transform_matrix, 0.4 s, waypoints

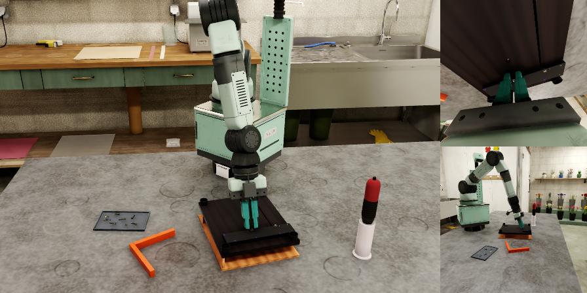R 356 307 74, 18 27 -94, -72 69 6, 11. Camera 1141 840 712, -71 -58 -40, -63 78 0
matrix: -0.673 -0.717 0.179 0.356 -0.666 0.694 0.274 0.307 -0.321 0.065 -0.945 0.074; gripper: 0.011

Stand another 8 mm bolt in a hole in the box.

matrix: -0.674 -0.717 0.179 0.356 -0.666 0.694 0.274 0.307 -0.321 0.065 -0.945 0.088
